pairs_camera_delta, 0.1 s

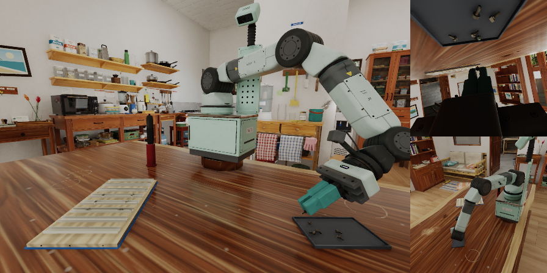R 218 144 388, -83 55 -5, 16 15 -97, 5. Camera 270, 1 -99 -16

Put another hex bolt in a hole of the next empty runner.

position x=-54 y=-8 z=+6 rotation rx=+0.5 ry=+10.2 rz=-3.8 grip=-1
